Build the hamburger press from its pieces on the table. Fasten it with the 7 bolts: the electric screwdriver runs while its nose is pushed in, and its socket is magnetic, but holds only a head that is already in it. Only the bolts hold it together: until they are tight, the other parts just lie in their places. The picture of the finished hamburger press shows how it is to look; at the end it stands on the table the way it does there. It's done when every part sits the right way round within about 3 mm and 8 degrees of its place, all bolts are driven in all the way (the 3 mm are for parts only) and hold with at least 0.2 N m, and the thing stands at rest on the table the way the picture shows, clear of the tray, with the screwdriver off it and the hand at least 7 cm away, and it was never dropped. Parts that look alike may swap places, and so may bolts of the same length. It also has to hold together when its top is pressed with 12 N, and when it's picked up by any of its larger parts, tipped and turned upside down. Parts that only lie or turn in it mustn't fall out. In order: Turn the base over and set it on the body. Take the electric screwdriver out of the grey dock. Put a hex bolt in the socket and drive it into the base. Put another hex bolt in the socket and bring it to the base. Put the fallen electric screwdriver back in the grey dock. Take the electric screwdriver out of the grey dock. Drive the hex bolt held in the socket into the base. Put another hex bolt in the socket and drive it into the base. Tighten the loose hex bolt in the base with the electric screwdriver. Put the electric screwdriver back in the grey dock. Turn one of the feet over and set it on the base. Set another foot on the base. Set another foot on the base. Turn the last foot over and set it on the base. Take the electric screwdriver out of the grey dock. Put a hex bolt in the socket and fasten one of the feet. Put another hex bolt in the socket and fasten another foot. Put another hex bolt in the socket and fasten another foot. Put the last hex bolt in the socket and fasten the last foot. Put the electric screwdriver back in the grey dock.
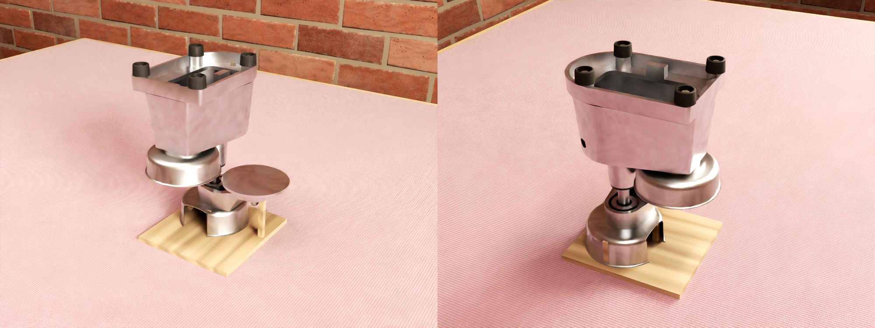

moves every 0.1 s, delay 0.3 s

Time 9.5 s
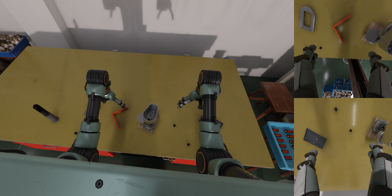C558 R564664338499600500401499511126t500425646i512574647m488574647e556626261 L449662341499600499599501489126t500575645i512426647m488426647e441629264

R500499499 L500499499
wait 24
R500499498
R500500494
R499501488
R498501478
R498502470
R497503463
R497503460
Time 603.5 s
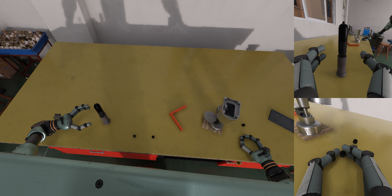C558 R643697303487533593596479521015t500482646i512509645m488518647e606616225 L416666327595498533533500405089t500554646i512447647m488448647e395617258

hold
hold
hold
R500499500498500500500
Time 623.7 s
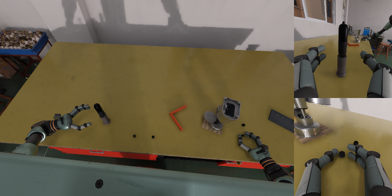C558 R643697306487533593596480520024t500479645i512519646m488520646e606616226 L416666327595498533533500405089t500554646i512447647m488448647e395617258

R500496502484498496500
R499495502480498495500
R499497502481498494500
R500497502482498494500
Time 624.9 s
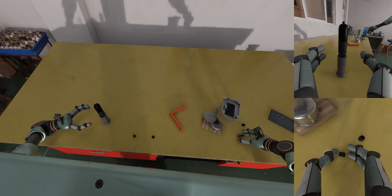C558 R642697308492586551590484541024t500479645i512519646m488520646e616605217 L416666327595498533533500405089t500554646i512447647m488448647e395617258

R500500500483498496500
R499500499491499498500
hold
hold
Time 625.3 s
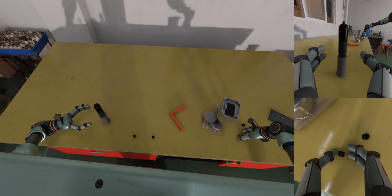C558 R642698308497598521587493548024t500479645i512519646m488520646e613610229 L416666327595498533533500405089t500554646i512447647m488448647e395617257

hold
Ri500499500
Rt500504500i500495500m500496500
hold
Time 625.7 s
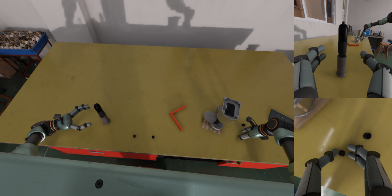C558 R642698308497598518587493549024t500479645i512519646m488520646e613611231 L416666327595498533533500405089t500554646i512447647m488448647e395617258

Rt500504500i500495500m500496500
Rt500504500i500495500m500496500
Rt500504500i500495500m500496500
Rt500504500i500495500m500496500
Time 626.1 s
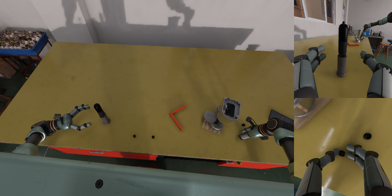C558 R642698308497598518587493549016t500483645i512515646m488517646e613611231 L416666327595498533533500405089t500554646i512447647m488448647e395617258

Rt500504500i500495500m500496500
Rt500499500i500495500m500501500
Rt500499500i500495500m500501500
Rt500502499i500499499m500498499
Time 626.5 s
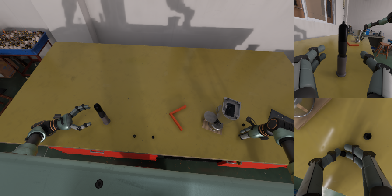C558 R642698308497598518587493549009t500486646i512510647m488514647e613611231 L416666327595498533533500405089t500554646i512447647m488448647e395617258

Rt500506498i500498498m500495498
Rt500509497i500497498m500492498
Rt500509497i500496498m500492497
hold
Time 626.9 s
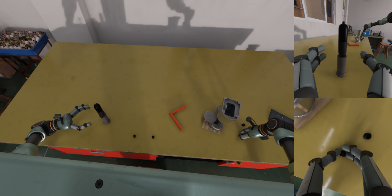C558 R642698308497598518587493549006t500487645i512506646m488514647e613611231 L416666327595498533533500405089t500554646i512447647m488448647e395617258

Rt500506498m500491497
Rm500490497
R500499499501500500500
R501498499503501500500
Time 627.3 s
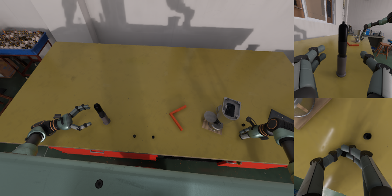C558 R642698308497598518587493549002t500490644i512503644m488514647e613611231 L416666327595498533533500405089t500554646i512447647m488448647e395617258

R501497498508501501500
R500496497515502503500
R500496495520502505500
R500497495523503506500
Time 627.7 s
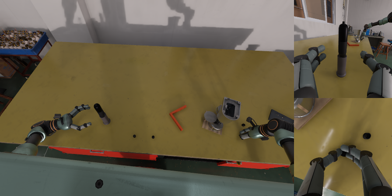C558 R642697308497597523588491547002t500489645i512502644m488514647e614610228 L416666327595498533533500405089t500554646i512447647m488448647e395617257

R500498495524503506500i500499500
R501499496523503505500
R501500497520502505500m500490496
R501500497519502505500t500506498
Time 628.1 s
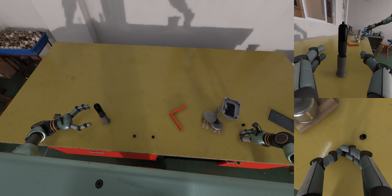C558 R642696307492585551590485540001t500489645i512502644m488513647e617604216 L416665327595498533533500405089t500554646i512447647m488448647e395617258

R500500497519502505500
R500501496519502505500
R500501497519502505500
R501501498520502505500
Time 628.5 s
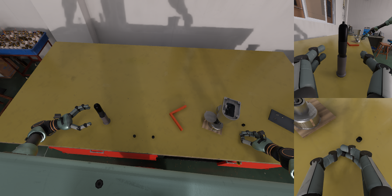C558 R643696307489568572593481533001t500490645i512502644m488513647e615606213 L416666327595498533533500405089t500554646i512447647m488448647e395617258

R501501498520502505500
R500502498518502505500t500504498m500493497
R499502499512501503500t500503499i500501501m500497500
R499501500507500502500
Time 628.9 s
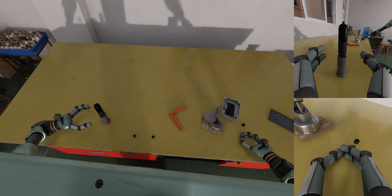C558 R643696307487545588595480524000t500491644i512502644m488510646e609613218 L416666327595498533533500405089t500554646i512447647m488448647e395617258

R499501500m500497499
Rm500495499
hold
hold
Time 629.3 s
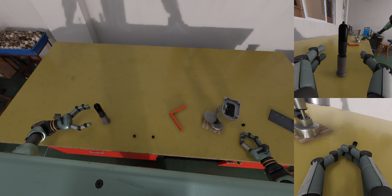C558 R643696307487533593596480521000t500492644i512503645m488511647e606616226 L416666327595498533533500405089t500554646i512447647m488448647e395617258

Rt500503499m500495498
hold
hold
Rt500501500i500503501m500497499
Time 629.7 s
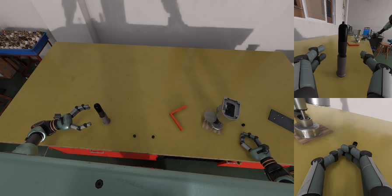C558 R643696307487533593596480521000t500492644i512503645m488511647e606616227 L416666327595498533533500405089t500554646i512447647m488448647e395617258

Rt500497501i500506502m500499500
Rt500496501i500508502m500499500
Rt500496501i500506501m500499500
hold
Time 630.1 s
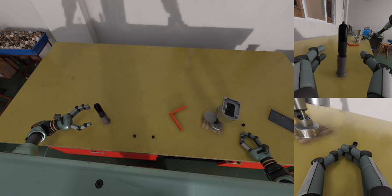C558 R643696307487533593596480521000t500491645i512505646m488511647e606616227 L416666327595498533533500405089t500554646i512447647m488448647e395617258

Rt500492500i500507500m500505500
Rt500492500m500507500
Rt500492500m500506500
Rt500497500m500503500
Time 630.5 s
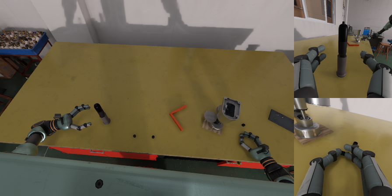C558 R643697307487533593596480521011t500484646i512513647m488513647e606616227 L416666327595498533533500405089t500554646i512447647m488448647e395617258

Rt500498500i500504500m500504500
Ri500504500m500503500
hold
hold
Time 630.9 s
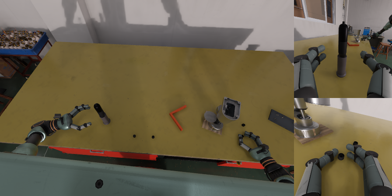C558 R643697307487533593596480521021t500479646i512517647m488518647e606616227 L416666327595498533533500405089t500554646i512447647m488448647e395617258

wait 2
R500497499
R500495499
R501493499498500499500
R501490499493499498500
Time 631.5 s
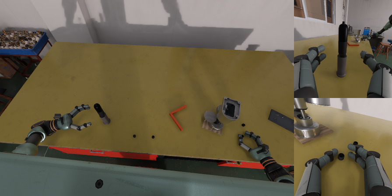C558 R643697307487534593596480521024t500479646i512520647m488520647e606616226 L416666327595498533533500405089t500554646i512447647m488448647e395617258

R500489498487498497500
R500489497480498495500
R500491497477497494500
R501492499478497494500
